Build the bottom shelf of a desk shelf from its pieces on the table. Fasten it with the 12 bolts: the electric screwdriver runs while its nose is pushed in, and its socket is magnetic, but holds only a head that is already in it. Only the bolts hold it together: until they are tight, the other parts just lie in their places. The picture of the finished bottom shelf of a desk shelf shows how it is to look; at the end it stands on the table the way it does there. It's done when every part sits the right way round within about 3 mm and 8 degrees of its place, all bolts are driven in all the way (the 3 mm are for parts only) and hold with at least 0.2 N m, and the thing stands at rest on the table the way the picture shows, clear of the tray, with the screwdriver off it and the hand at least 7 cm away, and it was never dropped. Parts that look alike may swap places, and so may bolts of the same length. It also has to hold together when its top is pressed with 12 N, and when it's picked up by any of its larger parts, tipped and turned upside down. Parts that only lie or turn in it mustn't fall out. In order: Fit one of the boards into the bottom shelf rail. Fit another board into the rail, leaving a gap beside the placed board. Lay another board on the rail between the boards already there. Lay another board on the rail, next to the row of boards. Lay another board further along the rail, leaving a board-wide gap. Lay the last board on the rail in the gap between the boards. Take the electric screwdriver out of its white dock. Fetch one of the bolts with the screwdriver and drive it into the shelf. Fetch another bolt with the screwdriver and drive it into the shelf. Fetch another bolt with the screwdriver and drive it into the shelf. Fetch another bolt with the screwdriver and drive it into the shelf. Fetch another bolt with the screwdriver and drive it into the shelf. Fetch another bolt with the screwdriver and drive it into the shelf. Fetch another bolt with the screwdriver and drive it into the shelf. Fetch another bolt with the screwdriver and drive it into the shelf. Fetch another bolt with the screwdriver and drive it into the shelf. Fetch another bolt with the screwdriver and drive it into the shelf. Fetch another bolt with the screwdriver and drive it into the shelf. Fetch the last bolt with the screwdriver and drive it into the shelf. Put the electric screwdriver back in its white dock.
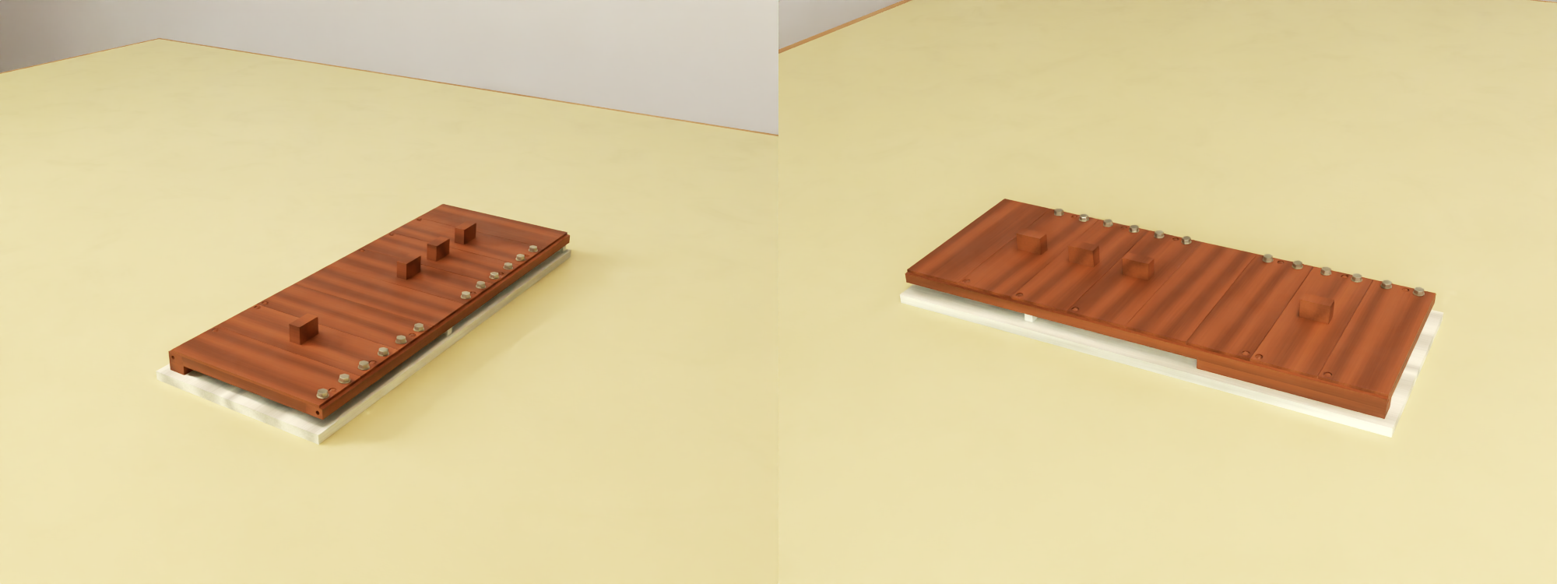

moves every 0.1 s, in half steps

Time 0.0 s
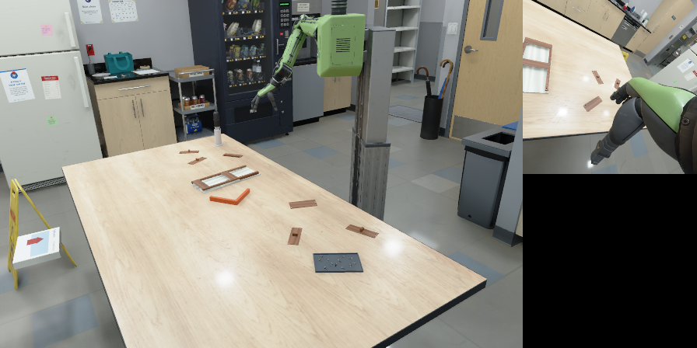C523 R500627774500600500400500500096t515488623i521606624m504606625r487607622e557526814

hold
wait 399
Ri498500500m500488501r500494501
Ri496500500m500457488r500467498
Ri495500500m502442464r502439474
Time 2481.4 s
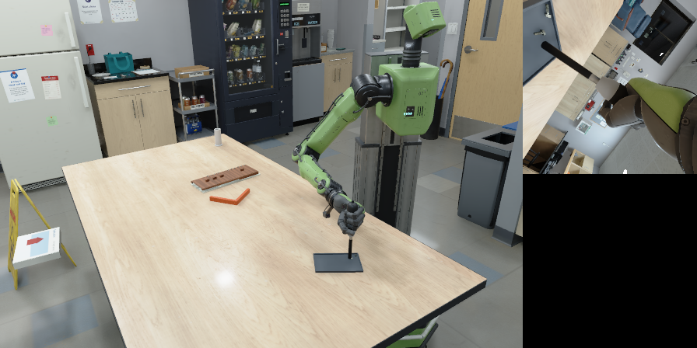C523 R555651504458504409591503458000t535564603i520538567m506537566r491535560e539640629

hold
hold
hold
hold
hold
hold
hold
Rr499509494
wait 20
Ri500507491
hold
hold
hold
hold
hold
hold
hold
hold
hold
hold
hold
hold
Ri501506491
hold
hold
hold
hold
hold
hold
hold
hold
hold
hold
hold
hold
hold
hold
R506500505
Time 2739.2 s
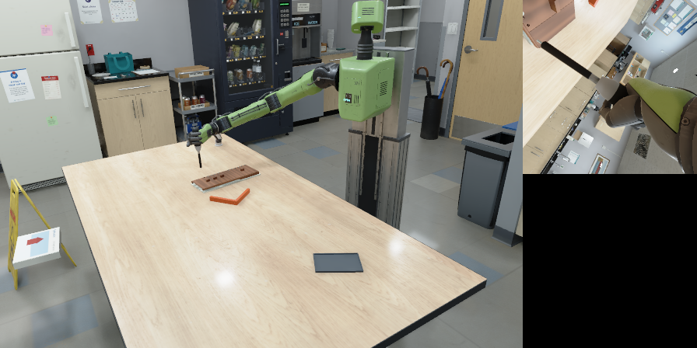C523 R405638688401506484516504401000t535564603i520538567m505537566r490536560e513611747

R514494469
R509496483500498500500r500509494
R505496494
hold
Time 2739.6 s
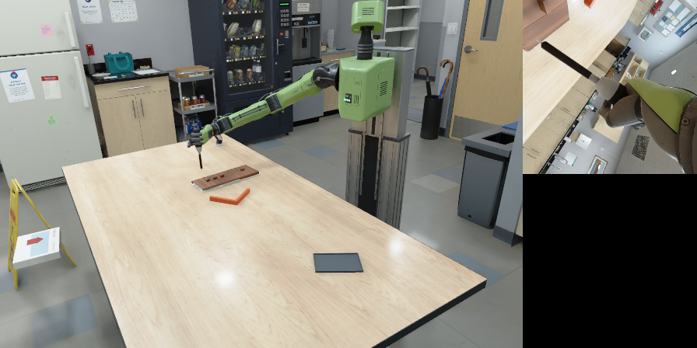C523 R406637684402505483517504402000t535564603i520538567m505537566r491536560e513612746

hold
Rm501510493
Rr499509494
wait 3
Rm499510494
R502500499
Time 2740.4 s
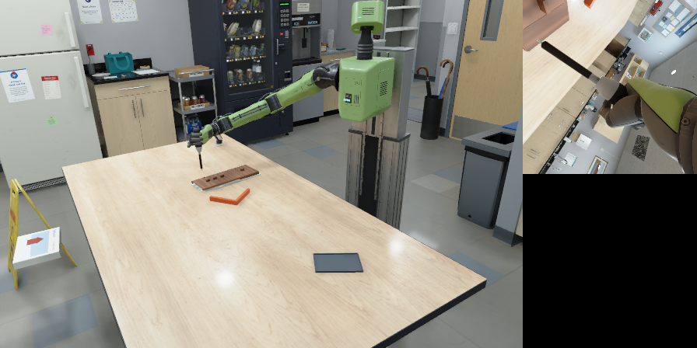C523 R406637684402505483517504402000t535564603i520538567m506537566r491536560e513612746

R502510499500502500500
R502522499498502501500i501506491
R503528500497502502500
R503528500497502500500m500510493r499509494
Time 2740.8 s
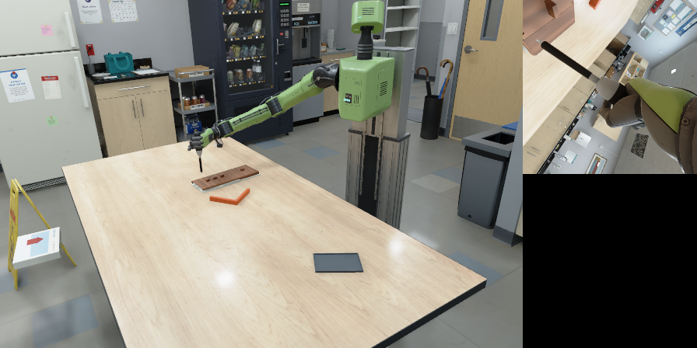C523 R406642684401503484516503401000t535564603i520538567m505537566r491536560e514616744

R502516499i500506491
hold
hold
R503496500500500500500
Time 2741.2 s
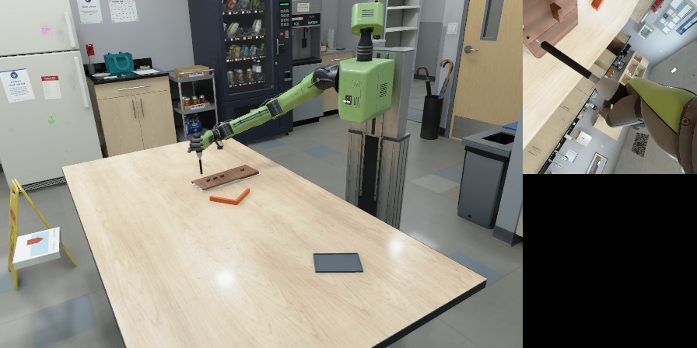C523 R406644684401504485515502401000t535564603i520538567m505537566r490536560e514619744

hold
R503498500
hold
R500498500
R500494500
R502486499
R502482499
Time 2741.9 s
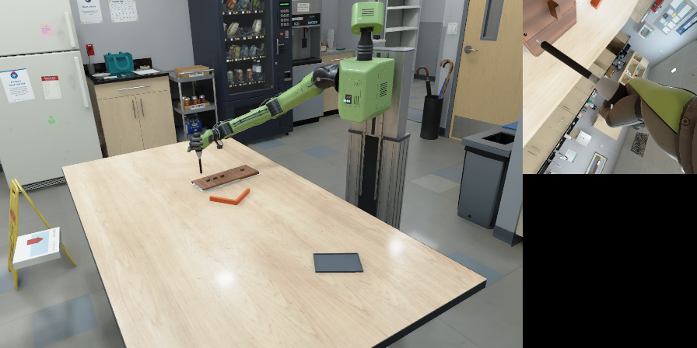C523 R406642684401503485515502401000t535564603i520538567m505537566r490536560e514618743

hold
hold
hold
hold
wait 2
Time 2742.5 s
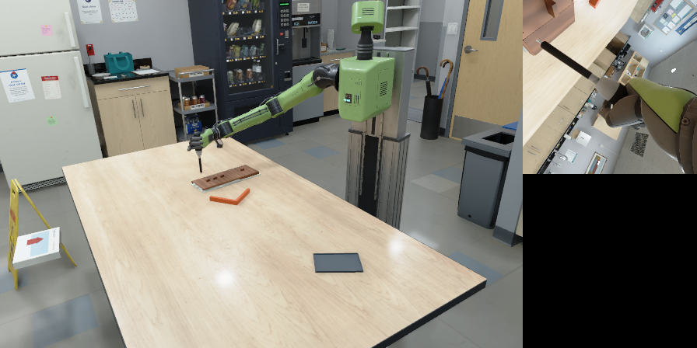C523 R406641684401503485515502401000t535564603i520538567m505537566r490536560e514617744

hold
hold
hold
hold
Ri501506491
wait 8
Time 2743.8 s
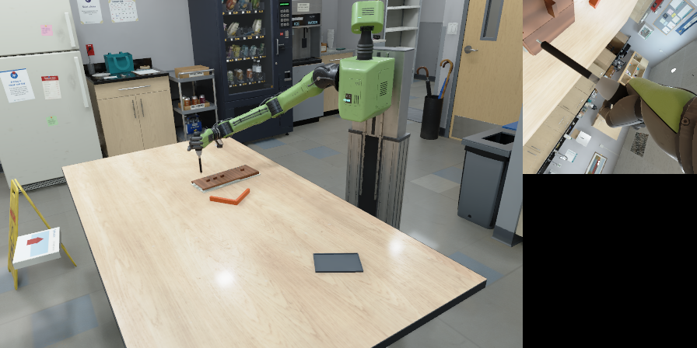C523 R406641684401503485515502401000t535564603i520538567m505537566r490536560e514617744

hold
hold
hold
hold
hold
hold
Rm500510494
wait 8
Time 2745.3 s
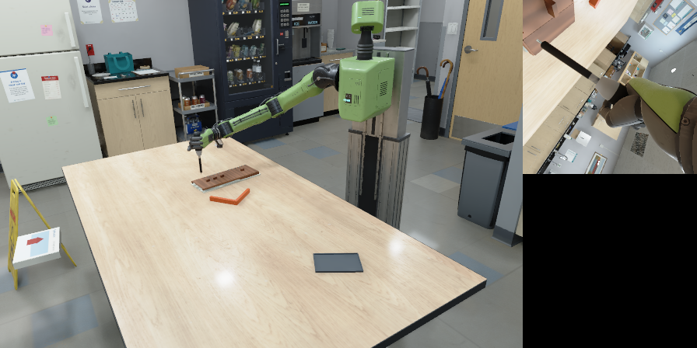C523 R406641684401503485515502401000t535564603i520538567m506537566r490536560e514617744

hold
hold
hold
hold
hold
Ri500507492
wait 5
Rm499510493
Ri501506491
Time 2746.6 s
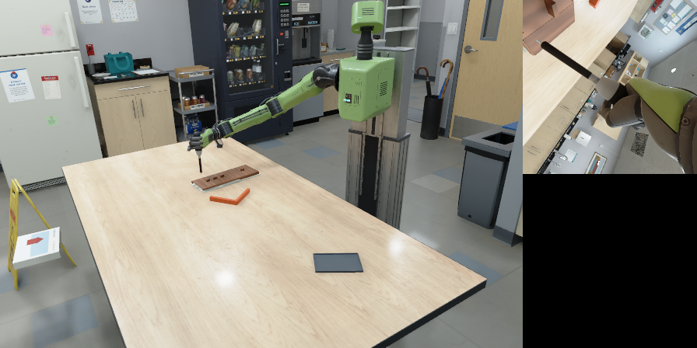C523 R406641684401503485515502401000t535564603i520538567m505537566r490536560e514617744

hold
Rr499509494
hold
Rm500510493
hold
Rr499508494
hold
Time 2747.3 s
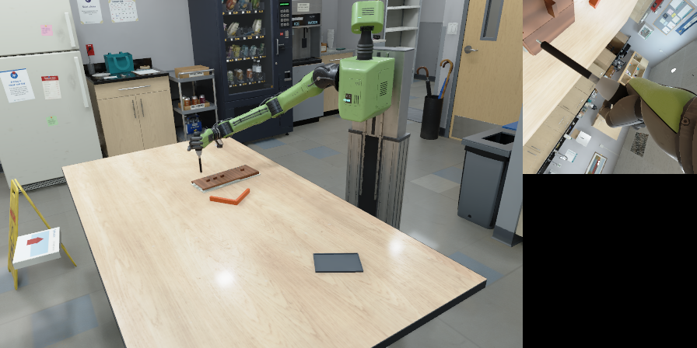C523 R406641684401503485515502401000t535564603i520538567m505537566r490536560e514617744

hold
hold
hold
Rm501510494
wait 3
Rr499509493
hold
hold
Rm499510493
hold
R500504500502504499500r500509494
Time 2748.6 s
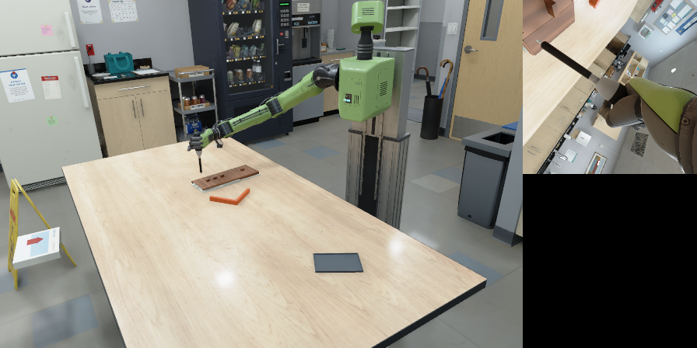C523 R406641684401503485515502401000t535564603i520538567m505537566r490535559e514617744

R500512500502506499500r500508494
R500514500500506500500
R498514501500504500500
R498514501502504499500
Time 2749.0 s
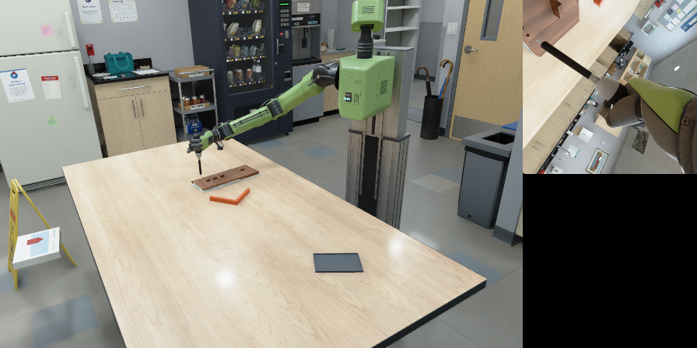C523 R406644684401503488512503401000t535564603i520538567m505537566r491535559e515619741

R498514501500504497500
hold
hold
hold
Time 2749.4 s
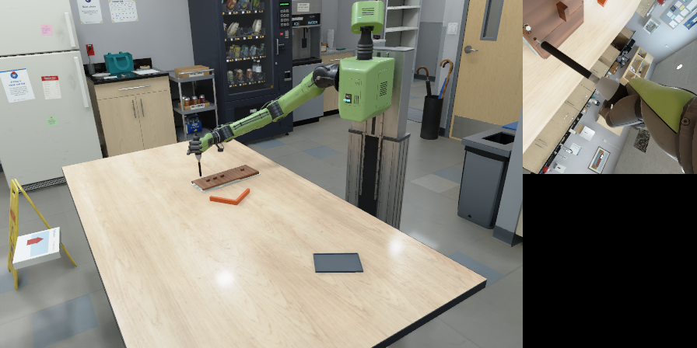C523 R405646684401504490510503401000t535564603i520538567m505537566r491535559e515621741

R502498499m500510494
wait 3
R503498500r499508495
hold
hold
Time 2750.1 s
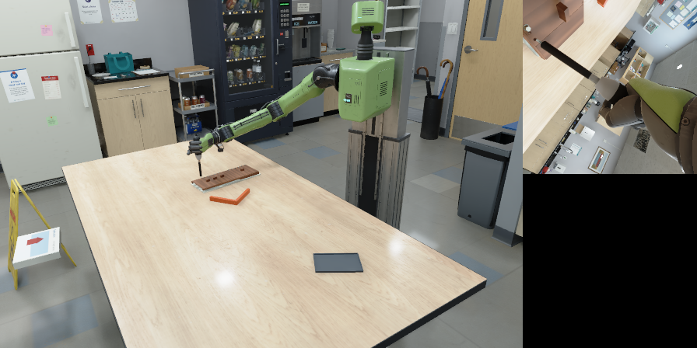C523 R405646684401504490510503401000t535564603i520538567m505537566r490536560e515621741

hold
hold
hold
hold
hold
hold
Rm501510494
hold
hold
Rm500510493r500508494
hold
hold
hold
Rr499508494
Rm499510494
hold
hold
hold
hold
hold
Ri500507492
hold
Rm500510493
hold
hold
hold
Ri501507492
hold
hold
hold
hold
hold
hold
hold
hold
Ri501506491
hold
hold
hold
hold
hold
hold
hold
hold
hold
hold
hold
Rm500510494
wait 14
Ri500507491
hold
hold
hold
hold
Rm500510493
hold
hold
Rr499508495
hold
hold
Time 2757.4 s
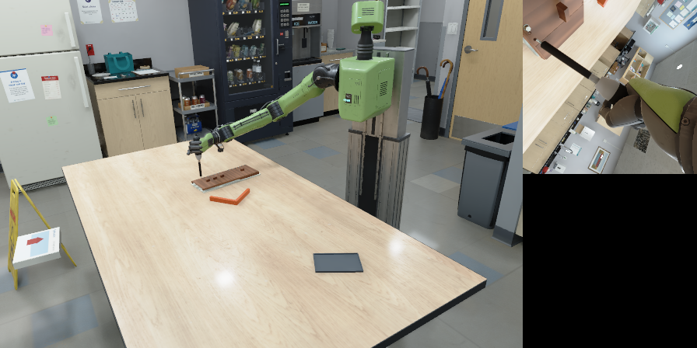C523 R405646684401504490510503401000t535564603i520538567m506537566r490536560e515621741

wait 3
Ri501506491
R500500500500502500500
R498502501
R500504500500502500500
R500502500r500508494
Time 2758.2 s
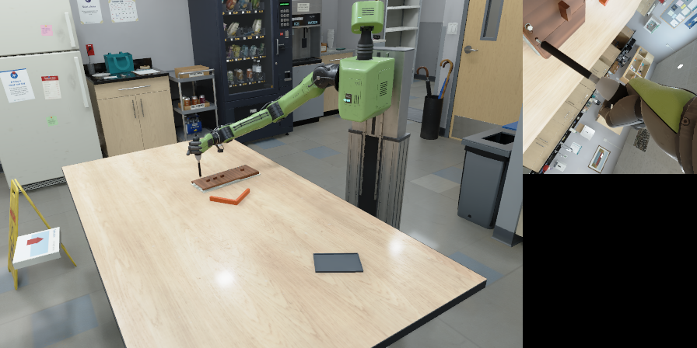C523 R405647684400503491509503400000t535564603i520538567m506537566r490536560e515622740

hold
R503498500
R504500499
R504500502
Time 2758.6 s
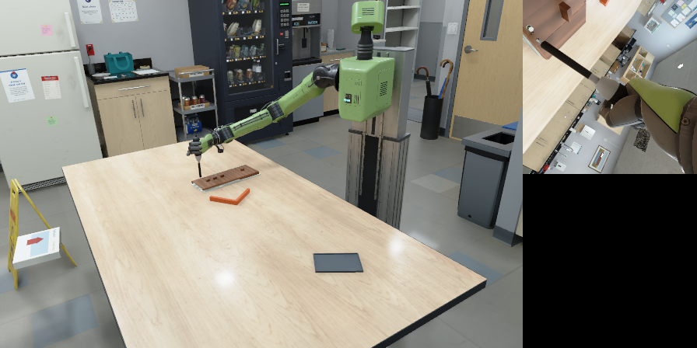C523 R405647684400503491509503400000t535564603i520538567m506537566r491536560e515622740

hold
R500498503
Rr499508494
R500498500500502500500
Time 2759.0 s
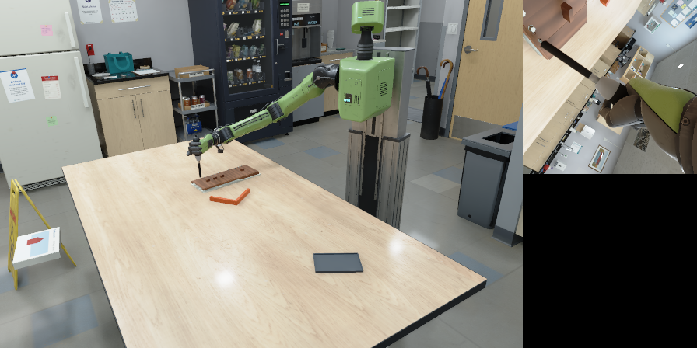C523 R405648685400503492509503400000t535564603i520538567m506537566r491536560e515622740

R502498499
hold
R504500499
R503500500500500500500
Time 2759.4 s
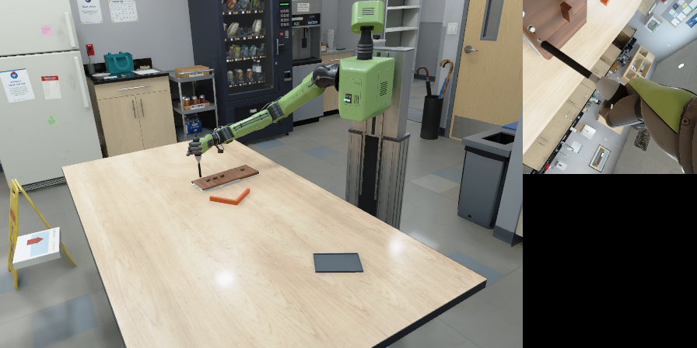C523 R405648685400503492508503400000t535564603i520538567m506537566r490535560e515622739

Rm500510494
Ri501507492
hold
hold
hold
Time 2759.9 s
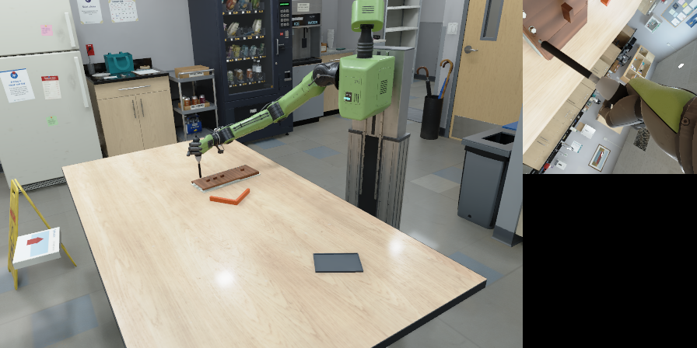C523 R405648685400503492508503400000t535564603i520538567m506537566r490536560e516622738

hold
hold
hold
hold
Rm499510493
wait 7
Ri500506491m500510493
hold
hold
hold
hold
hold
hold
Rm501510494
hold
hold
hold
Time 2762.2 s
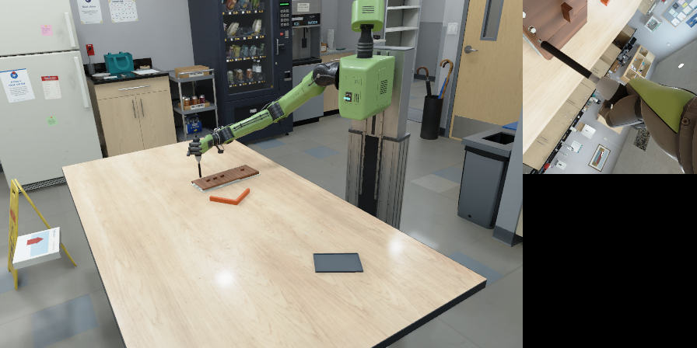C523 R405648685400503492508503400000t535564603i520538567m505537566r490536560e516622738

hold
hold
Rm499510494
hold
Ri501506491
hold
hold
hold
Rm500510493
hold
hold
hold
Ri501507492
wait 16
Rr500508494
hold
Ri500506491
hold
hold
hold
Rr499508494
R502500499
hold
